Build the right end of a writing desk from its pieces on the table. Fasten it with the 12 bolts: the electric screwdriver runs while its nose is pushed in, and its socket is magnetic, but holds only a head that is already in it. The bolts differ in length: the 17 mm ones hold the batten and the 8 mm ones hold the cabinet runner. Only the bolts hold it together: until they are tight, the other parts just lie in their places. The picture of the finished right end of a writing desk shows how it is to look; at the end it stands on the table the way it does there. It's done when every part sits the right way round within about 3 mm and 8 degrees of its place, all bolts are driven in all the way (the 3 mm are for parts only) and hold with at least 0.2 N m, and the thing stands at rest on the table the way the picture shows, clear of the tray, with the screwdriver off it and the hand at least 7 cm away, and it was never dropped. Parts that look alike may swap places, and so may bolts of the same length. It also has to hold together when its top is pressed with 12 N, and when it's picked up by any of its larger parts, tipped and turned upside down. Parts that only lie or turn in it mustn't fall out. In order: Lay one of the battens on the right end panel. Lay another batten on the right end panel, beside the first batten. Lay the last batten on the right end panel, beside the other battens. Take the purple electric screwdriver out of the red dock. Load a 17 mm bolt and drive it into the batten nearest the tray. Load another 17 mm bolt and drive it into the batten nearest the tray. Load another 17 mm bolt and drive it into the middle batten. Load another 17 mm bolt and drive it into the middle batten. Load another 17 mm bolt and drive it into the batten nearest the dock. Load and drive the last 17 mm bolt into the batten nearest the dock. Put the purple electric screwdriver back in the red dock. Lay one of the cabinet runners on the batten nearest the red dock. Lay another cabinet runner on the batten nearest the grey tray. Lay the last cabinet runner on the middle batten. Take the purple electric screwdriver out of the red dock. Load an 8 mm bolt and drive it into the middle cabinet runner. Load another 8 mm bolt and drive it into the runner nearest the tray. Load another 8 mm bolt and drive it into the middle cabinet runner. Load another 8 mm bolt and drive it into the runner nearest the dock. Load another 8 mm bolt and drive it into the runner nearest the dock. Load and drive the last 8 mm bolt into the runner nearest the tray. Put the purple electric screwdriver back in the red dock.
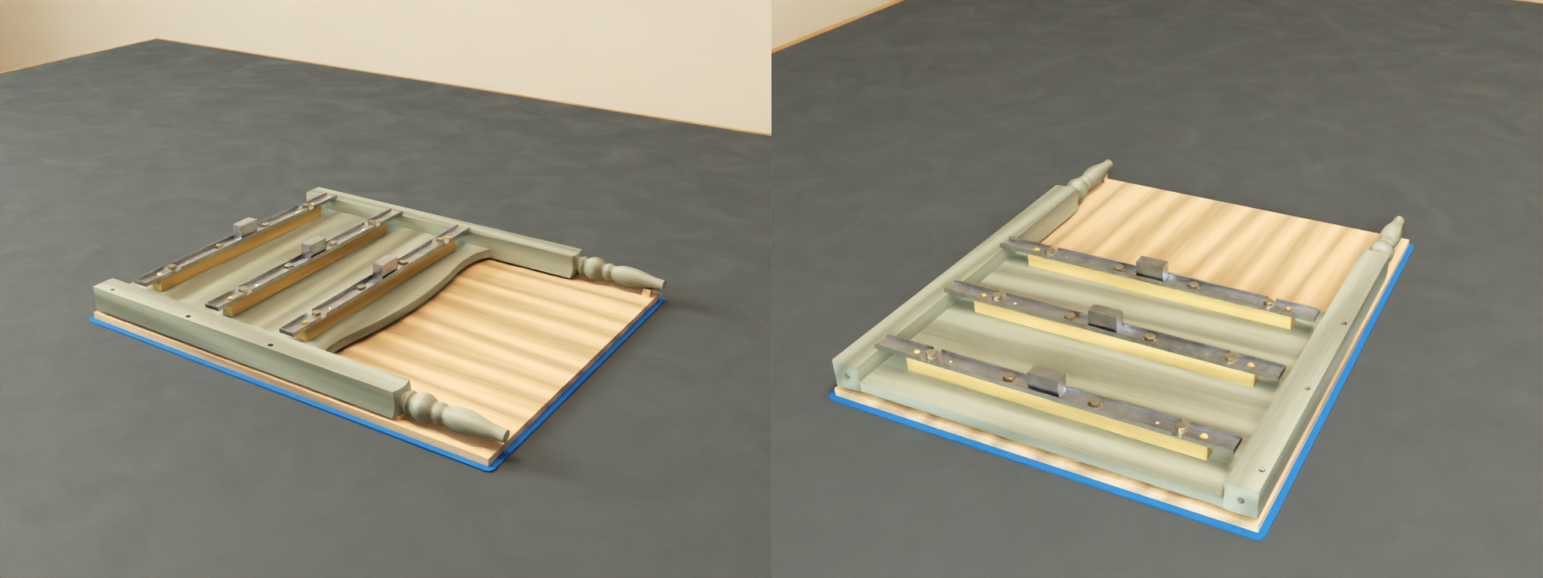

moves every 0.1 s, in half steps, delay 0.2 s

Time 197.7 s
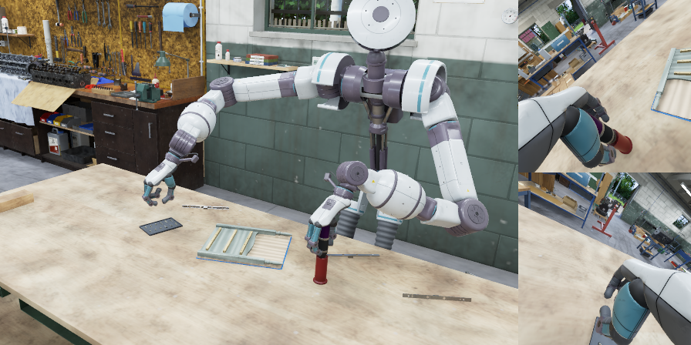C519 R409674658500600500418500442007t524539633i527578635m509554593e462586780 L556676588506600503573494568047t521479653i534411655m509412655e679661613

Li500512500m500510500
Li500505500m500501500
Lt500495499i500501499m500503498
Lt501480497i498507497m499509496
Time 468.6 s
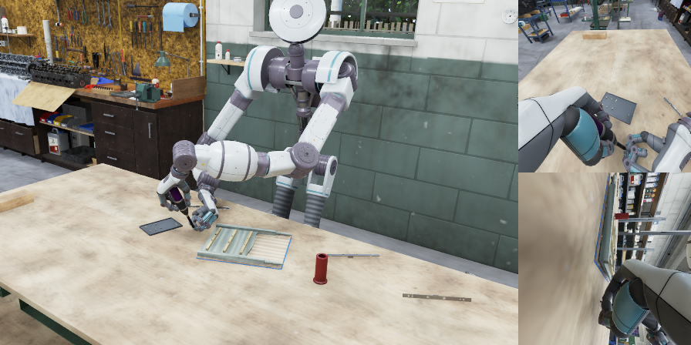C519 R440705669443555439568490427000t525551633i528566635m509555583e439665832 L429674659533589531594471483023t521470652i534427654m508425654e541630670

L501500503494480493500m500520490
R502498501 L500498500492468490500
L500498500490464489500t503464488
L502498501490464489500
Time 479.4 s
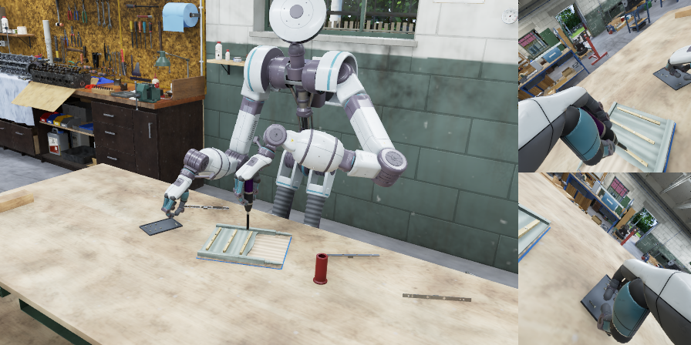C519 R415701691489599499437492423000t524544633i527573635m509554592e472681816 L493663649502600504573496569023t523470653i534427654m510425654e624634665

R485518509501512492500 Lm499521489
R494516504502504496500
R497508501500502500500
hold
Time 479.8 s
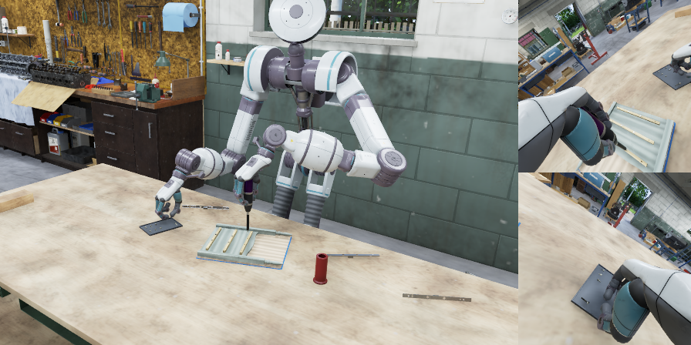C519 R411705693500600500427500432000t524544633i527573635m509554592e470681814 L493663649502600504573496569023t523470652i534427654m509425654e623634665

hold
hold
Lt502464487
hold
hold
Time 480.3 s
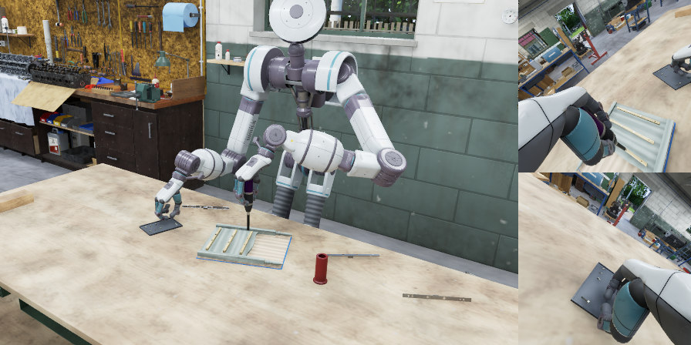C519 R410706693500600500426500432000t524544633i527573635m509554592e471681814 L493663649502600504573496569023t523470652i534427654m508426654e623634665

hold
hold
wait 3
Lt502464488
hold
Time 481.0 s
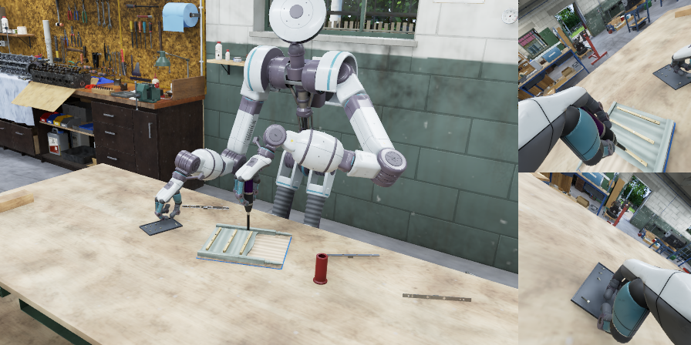C519 R410706693500600500426500432000t524544633i527573635m509554592e471681814 L493663649502600504573496569023t522470652i534427654m508426654e623634665

hold
Lt501464488
hold
hold
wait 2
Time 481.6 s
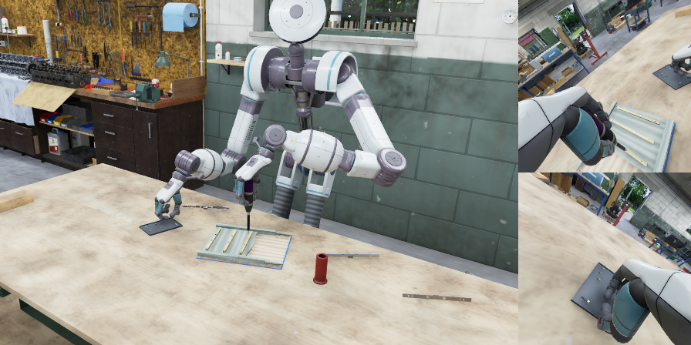C519 R410706693500600500426500432000t524544633i527573635m509554592e471681814 L493663649502600504573496569023t522470652i534427654m508425654e623634665

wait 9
Lt501464488
hold
hold
hold
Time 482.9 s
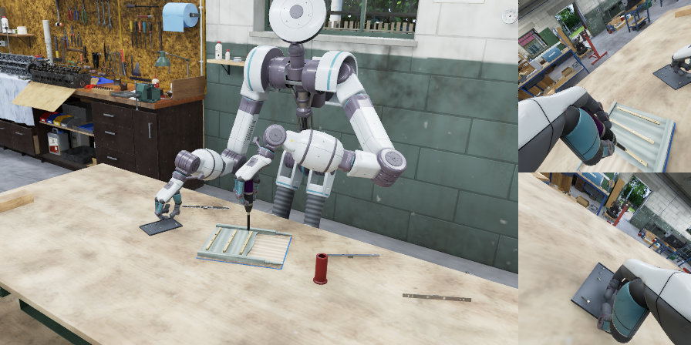C519 R410706693500600500426500432000t524544633i527573635m509554592e471681814 L493663649502600504573496569023t521470652i534427654m508425654e623634665

hold
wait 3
Lm500520490
hold
hold
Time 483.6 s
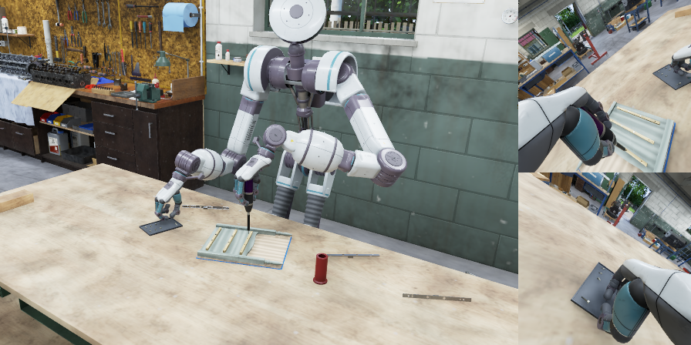C519 R410706693500600500426500432000t524544633i527573635m509554592e471681814 L493663649502600504573496569023t521470652i534427654m508425654e623634665

Lt501464487
Lm497521489
Lt502464487
hold
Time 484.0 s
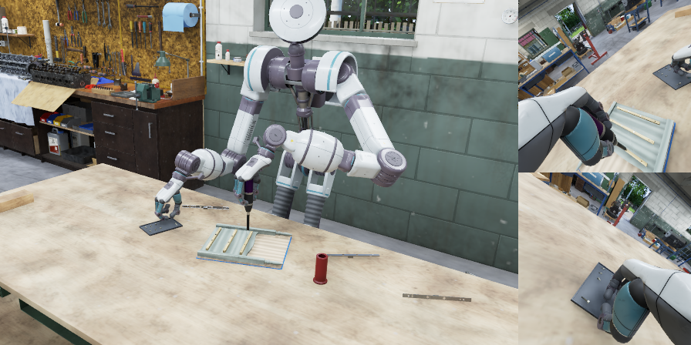C519 R410706693500600500426500432000t524544633i527573635m509554592e471681814 L493663649502600504573496569023t520470652i534427654m510425655e623634665

Lt504464487
hold
hold
hold
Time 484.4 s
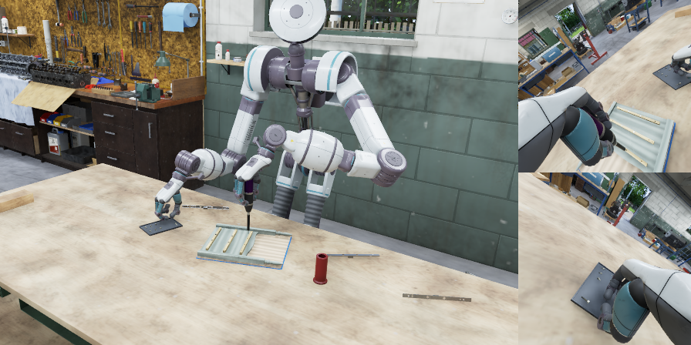C519 R410706693500600500426500432000t524544633i527573635m509554592e471681814 L493663649502600504573496569023t520470652i534427654m509425654e623634665

hold
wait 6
Lt504464487
hold
hold
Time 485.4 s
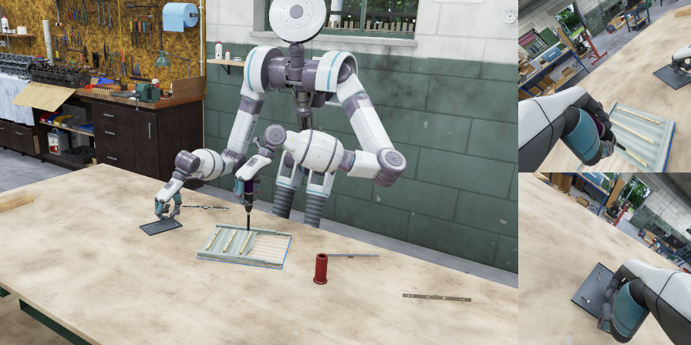C519 R410706693500600500426500432000t524544633i527573635m509554592e471681814 L493663649502600504573496569023t520470652i534427654m509425654e623634665

hold
Lt504464487
hold
hold
Li497513495
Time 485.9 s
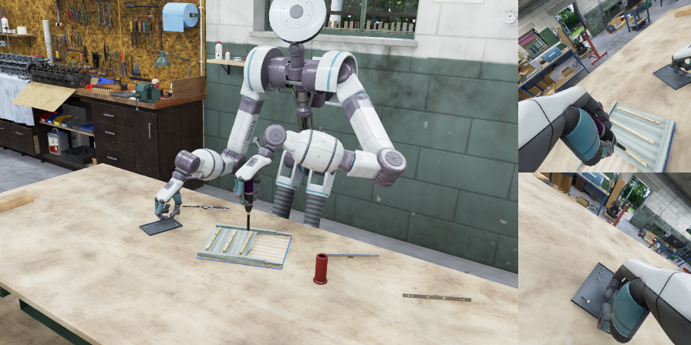C519 R410706693500600500426500432000t524544633i527573635m509554592e471681814 L493663649502600504573496569023t520470652i534427654m509425654e623634665

Lt504464487
hold
hold
hold
Lt505464487
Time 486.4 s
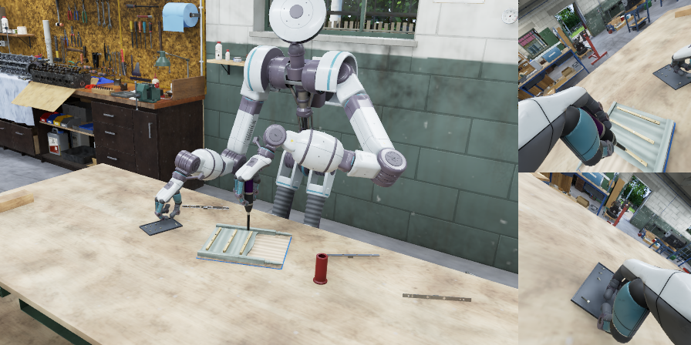C519 R410706693500600500426500432000t524544633i527573635m509554592e471681814 L493663649502600504573496569023t520470652i533427654m509425654e623634665

hold
hold
hold
L501500498
L500504496
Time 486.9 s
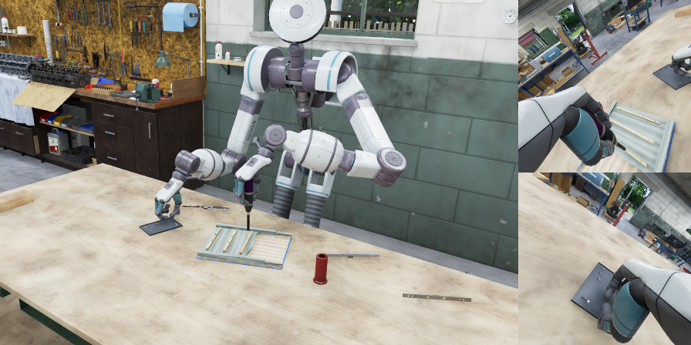C519 R410706693500600500426500432000t524544633i527573635m509554592e471681814 L493663649502600504573496569023t521470652i533427654m509425654e623634665

L500508496
L499510497
L498508499497500501500
L498504499
